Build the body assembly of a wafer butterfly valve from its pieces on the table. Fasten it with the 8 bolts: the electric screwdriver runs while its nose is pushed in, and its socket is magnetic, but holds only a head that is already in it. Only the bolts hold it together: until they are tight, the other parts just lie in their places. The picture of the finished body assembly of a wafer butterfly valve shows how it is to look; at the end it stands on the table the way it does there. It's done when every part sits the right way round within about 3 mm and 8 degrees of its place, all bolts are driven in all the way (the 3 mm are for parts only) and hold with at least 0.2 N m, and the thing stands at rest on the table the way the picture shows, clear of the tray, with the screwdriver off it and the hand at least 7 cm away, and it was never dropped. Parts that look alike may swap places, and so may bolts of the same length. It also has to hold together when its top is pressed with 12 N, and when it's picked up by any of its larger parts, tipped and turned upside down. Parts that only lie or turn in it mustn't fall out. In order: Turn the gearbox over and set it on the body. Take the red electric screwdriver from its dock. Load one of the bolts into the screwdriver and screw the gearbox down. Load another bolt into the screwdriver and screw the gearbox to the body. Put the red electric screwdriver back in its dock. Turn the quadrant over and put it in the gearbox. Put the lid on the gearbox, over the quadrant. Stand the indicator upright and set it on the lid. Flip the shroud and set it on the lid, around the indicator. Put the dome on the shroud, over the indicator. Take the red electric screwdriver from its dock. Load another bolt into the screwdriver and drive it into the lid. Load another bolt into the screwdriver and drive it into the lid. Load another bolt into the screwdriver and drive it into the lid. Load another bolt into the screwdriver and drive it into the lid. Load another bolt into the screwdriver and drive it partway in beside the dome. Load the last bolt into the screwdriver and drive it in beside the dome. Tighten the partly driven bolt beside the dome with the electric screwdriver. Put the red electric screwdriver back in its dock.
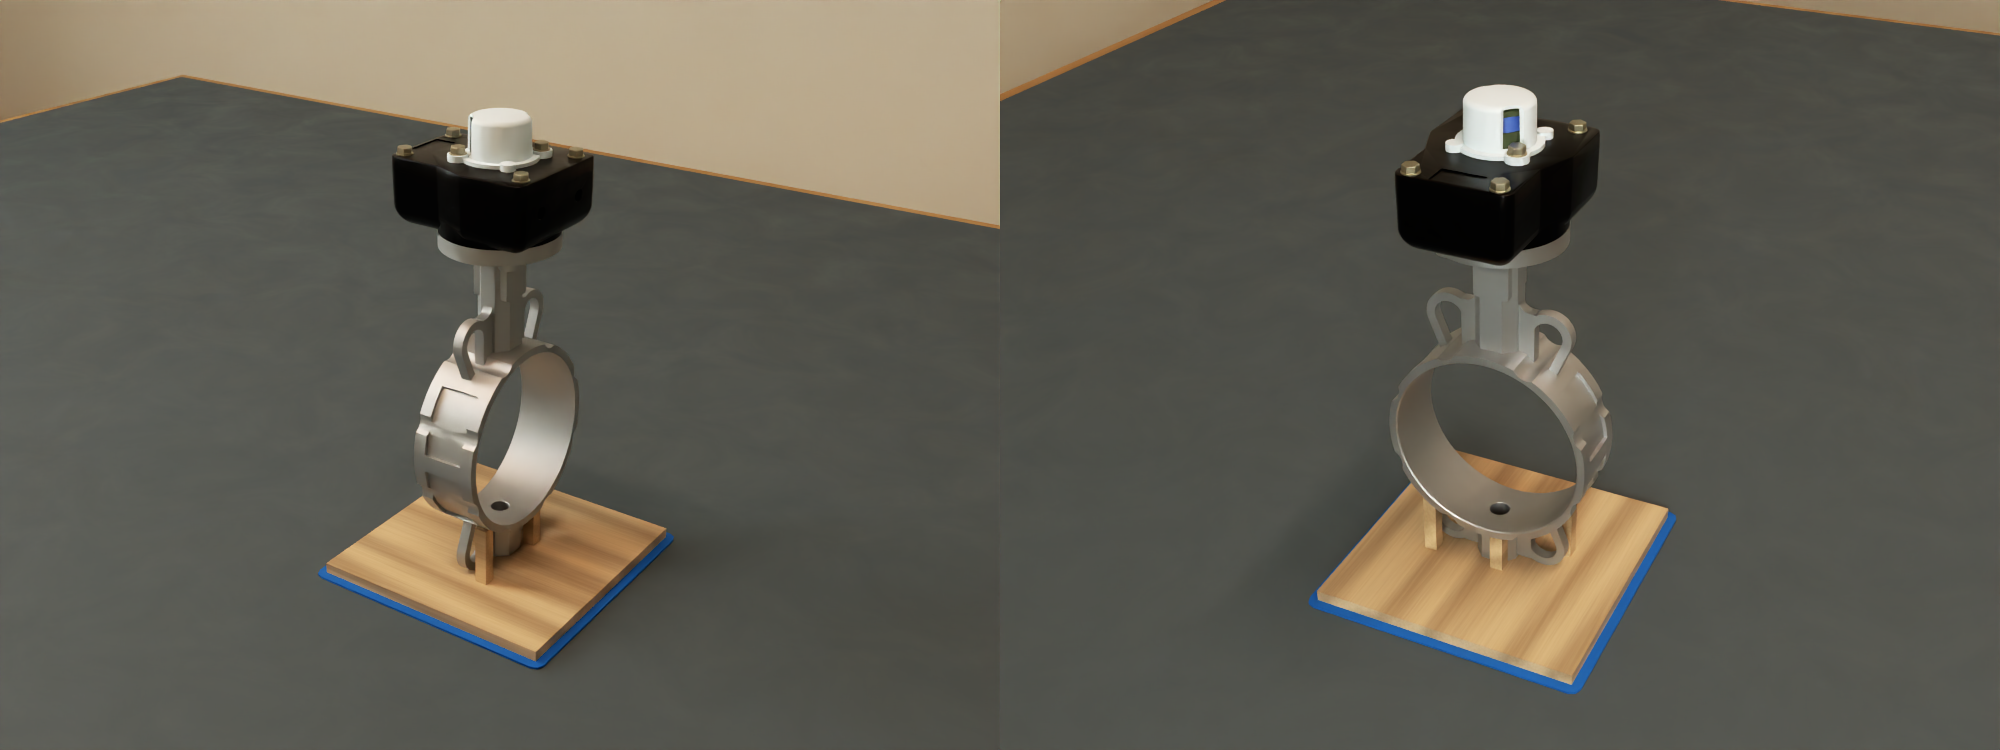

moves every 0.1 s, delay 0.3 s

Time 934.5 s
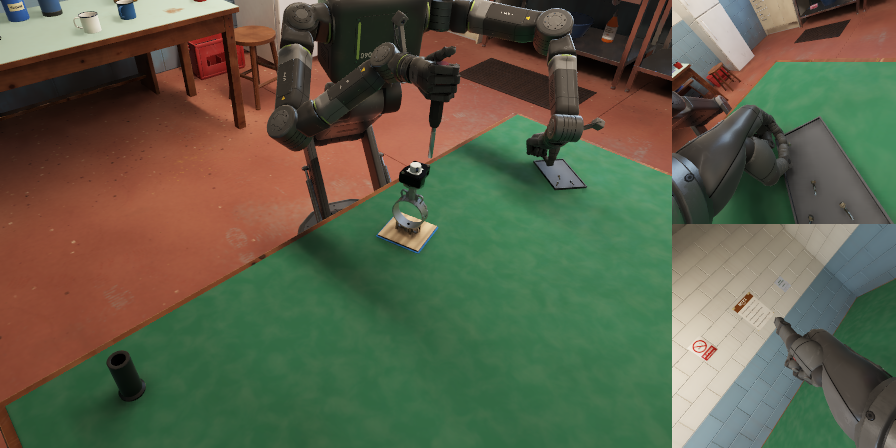C539 R571599496595492471470487405000t566595580i522541571m505537568r489536567l471547573e471656539 L658700569518598508513506401000t517460606i519447609m507456568r490458560l479459555e651616604

R538482505e539481495 L481487485487512498500
R535487504500501501500 L480490484486513498500
R528488503500501501500 L479491484486514498500
R519491503 L480491486486514498500e502490506
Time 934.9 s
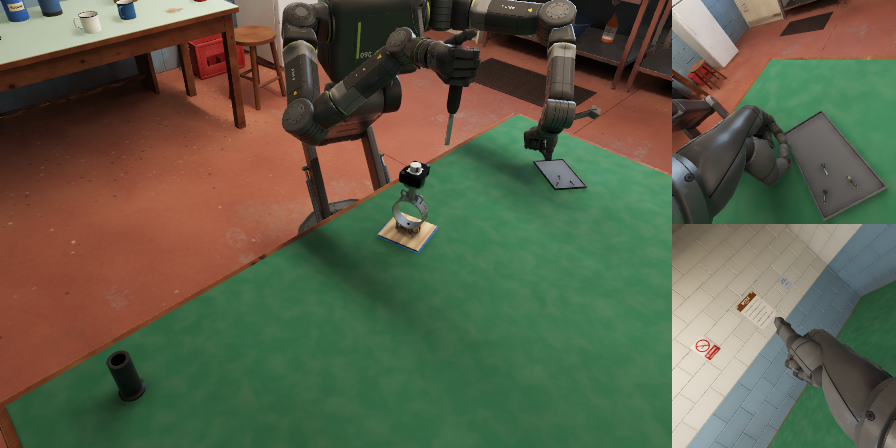C539 R581591497595492471470488405000t566595580i522541571m505537568r489536567l471547573e482650537 L653693564520598494502494400000t517460606i519447609m507456568r490458560l479459555e653611607

R511494503 L481492487485514498500
R506495502 L482492487485514498500
R503497501 L483493487485514498500
R502497501 L484493487485514498500
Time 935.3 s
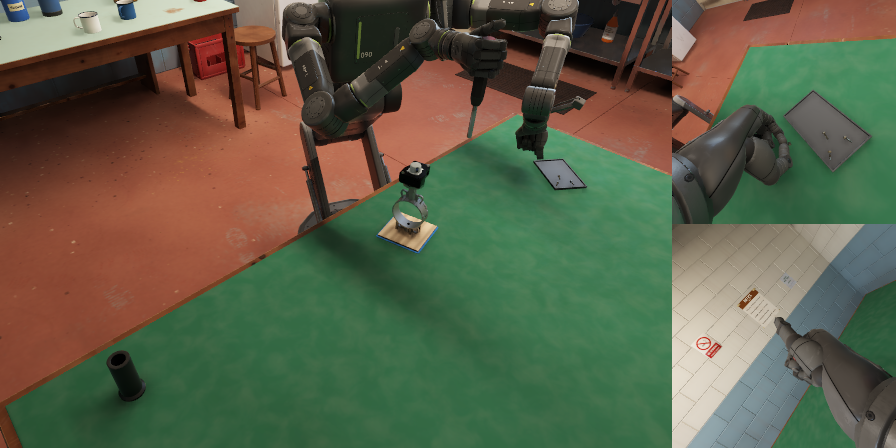C539 R592587498595493470470488405000t566595580i522541571m505537567r489536567l471547573e494645537 L646690556520594471483474405000t518460606i519447609m507456568r490458560l479459555e654607610

L485494488485514499500
L485494488485515499500
L485494488485515498500
L485494488485514498500
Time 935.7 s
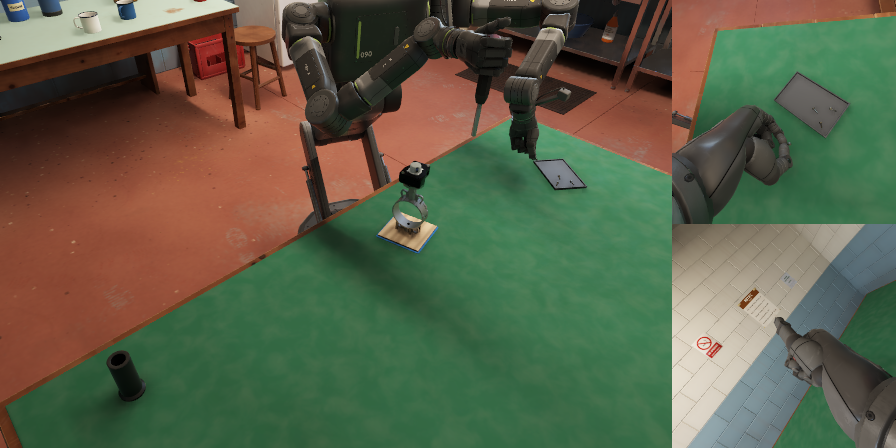C539 R594587498595493470470488406000t566595580i522541571m505537567r489536567l471547573e496644537 L639687550514585449464456418000t518460606i519447609m507456568r490458560l479459555e655605613

L485495489484514498500
L486495489484514498500
L486495488485515498500
L486494487485515498500
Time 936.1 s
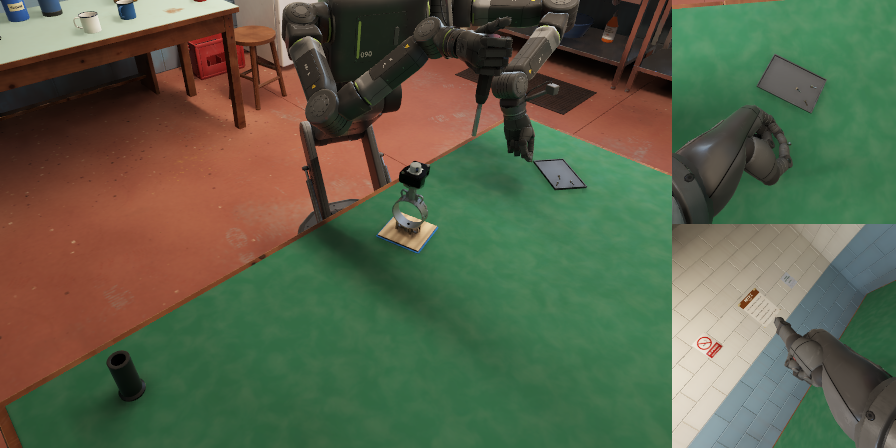C539 R594587499595493470470488406000t566595580i522541571m505537567r489536567l471547573e496644537 L633685544504572430448442438000t518460606i519447609m507456568r490458560l479459555e657606617

L486495487485515498500
L486495488484514498500
L487495488484514498500
L487495488484515498500
